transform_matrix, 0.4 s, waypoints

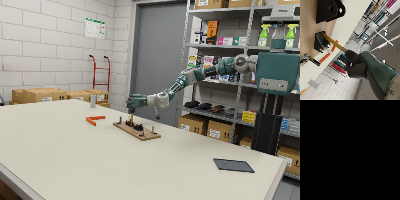R 460 -690 149, -18 -98 -10, 98 -17 -11, 0, tips 35 65 102, 20 39 66, 5 38 66, -10 34 61, -23 33 58. Base. Camera 1482 225 420, -79 -58 -18, -60 79 9
matrix: -0.089 0.980 -0.178 0.460 0.120 -0.167 -0.979 -0.690 -0.989 -0.108 -0.103 0.149; gripper: 0.000; thumb: 0.035 0.065 0.102; index: 0.020 0.039 0.066; middle: 0.005 0.038 0.066; ring: -0.010 0.034 0.061; little: -0.023 0.033 0.058
base: 0.000 0.000 0.000

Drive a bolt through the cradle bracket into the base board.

matrix: -0.094 0.979 -0.179 0.459 0.112 -0.169 -0.979 -0.690 -0.989 -0.112 -0.093 0.144; thumb: 0.034 0.065 0.102; index: 0.021 0.046 0.057; middle: 0.006 0.045 0.059; ring: -0.010 0.043 0.056; little: -0.022 0.040 0.050
